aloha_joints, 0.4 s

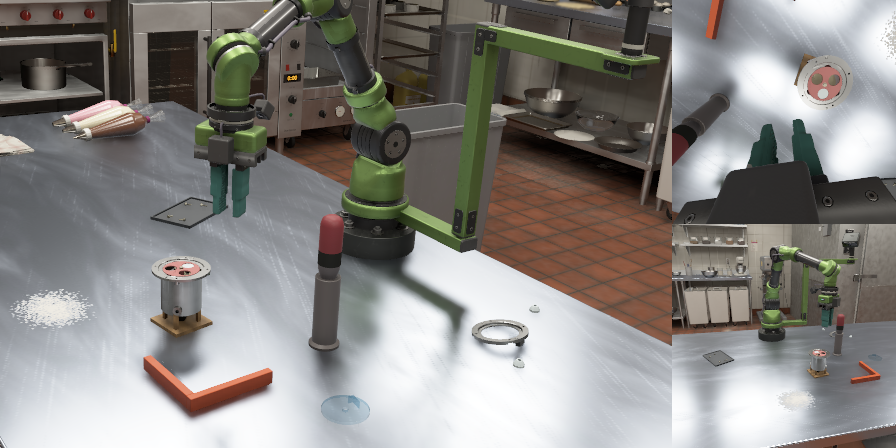R joints 0 26 29 84 -39 88 -31, 423 167 205, 0 0 -100, 60 -80 0, 21. Camera 1037 1230 657, -57 -74 -36, -81 59 6
[-0.007, 0.454, 0.513, 1.461, -0.673, 1.528, -0.549, 0.22]

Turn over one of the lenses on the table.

[-0.093, 0.348, 0.593, 1.448, -0.705, 1.679, -0.700, 0.27]
